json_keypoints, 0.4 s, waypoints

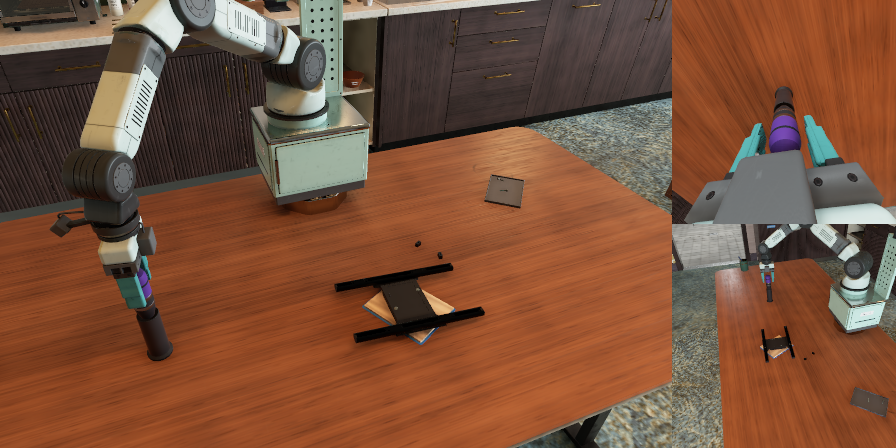R 417 -442 929, -1 0 -100, 98 -18 -1, 56. Camera 1099 -329 1505, -76 28 -59, 35 94 -1
{"arm": {"points": [418.0, -441.4, 1048.5, 380.0, -435.0, 928.7, 454.7, -448.3, 928.4]}}

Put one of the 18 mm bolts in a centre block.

{"arm": {"points": [431.3, -425.9, 1109.4, 391.5, -421.5, 989.6, 469.7, -431.2, 989.2]}}
